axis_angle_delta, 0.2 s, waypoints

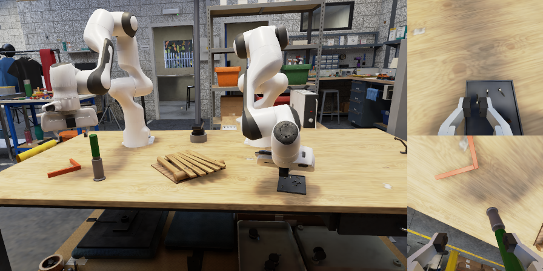R 521 -441 179, 1 0 -100, -56 83 0, 80. L 527 396 48, -70 16 -69, 25 97 -3, 12. Camera 1460 198 436, -96 -11 -26, -10 99 -4

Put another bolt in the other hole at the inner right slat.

right position: 0.0 0.0 0.0; rotation: 1.00 0.06 0.03 0.3
left position: -0.1 0.6 -0.3; rotation: 0.92 0.30 0.24 1.9
